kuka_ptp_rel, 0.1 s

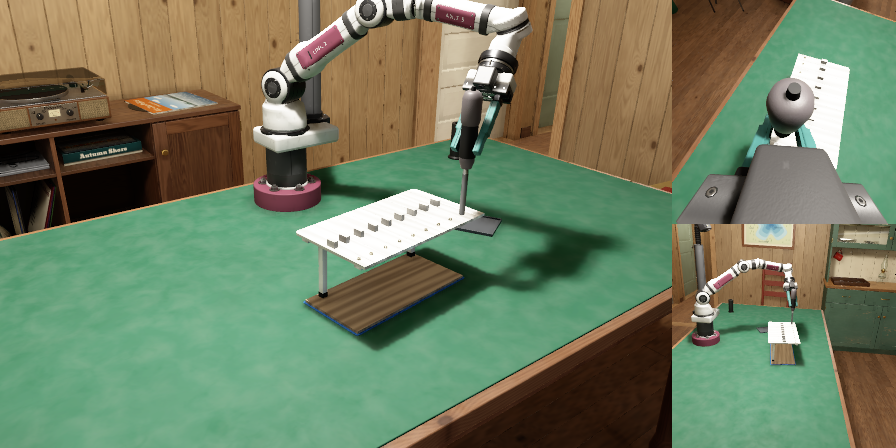R joints -22 48 51 -73 101 67, 540 51 267, 22 -61 -76, -94 -34 0, 29. Camera 1231 -710 570, -75 52 -41, 57 82 0

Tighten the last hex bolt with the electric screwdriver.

GRIP(0.0)
